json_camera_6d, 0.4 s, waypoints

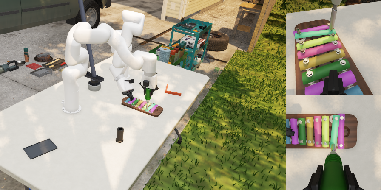R 37 -21 1721, -4 77 64, 90 31 -31, 35. L -86 14 1900, 50 84 -20, -71 27 -66, 0. Camera 1010, 12 -86 -49
{"right": {"position": [0.037, -0.021, 1.721], "rotation": [0.439, -0.564, 0.699, 0.898, 0.309, -0.314], "gripper": 0.035}, "left": {"position": [-0.086, 0.014, 1.900], "rotation": [0.499, -0.469, -0.729, -0.705, 0.268, -0.656], "gripper": 0.000}}

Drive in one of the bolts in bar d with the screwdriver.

{"right": {"position": [0.040, -0.025, 1.728], "rotation": [0.437, -0.522, 0.732, 0.897, 0.311, -0.314], "gripper": 0.026}, "left": {"position": [-0.086, 0.017, 1.905], "rotation": [0.502, -0.459, -0.733, -0.705, 0.274, -0.654], "gripper": 0.001}}
